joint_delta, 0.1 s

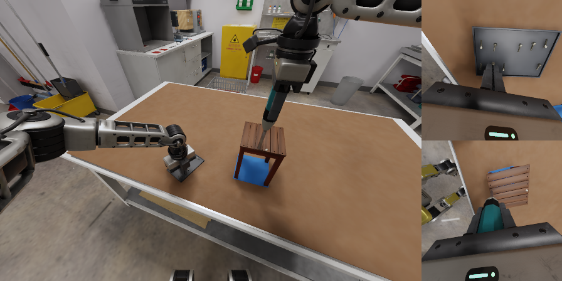R joints 118 39 -99 100 -68 95 -14, 427 -156 341, 0 0 -100, 96 -28 0, 34. L joints 80 26 -110 85 -98 64 102, 458 116 17, 0 0 -100, 64 -77 0, 2. Torso joints 415. Base. Head 0 44. Camera 121 0 532, 72 0 -70, 0 -100 0

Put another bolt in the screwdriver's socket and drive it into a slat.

R496501498501499496499467 L499499500497500499498499 B500500500
